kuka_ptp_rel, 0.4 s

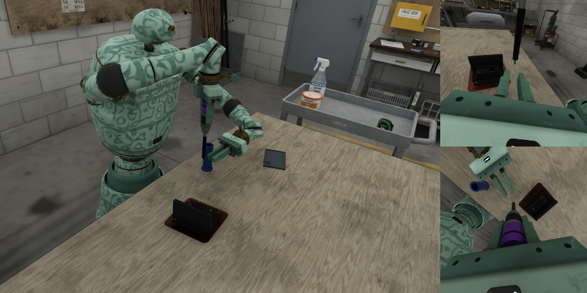R joints 132 32 -93 96 158 -124 49, 495 -139 315, 0 0 -100, 86 -51 0, 35. L joints 66 15 -56 80 136 -73 125, 509 -94 143, -26 -93 -26, -95 30 -12, 17. Torso joints 217. Base. Camera 1030 -970 784, -43 75 -50, 84 53 9

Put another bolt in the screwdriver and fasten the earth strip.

R: PTP_REL {A1 -0.03, A2 0.34, A3 -0.14, A4 -1.30, A5 0.21, A6 -0.89, A7 -1.03}
R: GRIP(24.8)
L: PTP_REL {A1 1.03, A2 3.06, A3 2.80, A4 1.10, A5 -4.38, A6 -9.56, A7 -20.78}
L: GRIP(13.3)
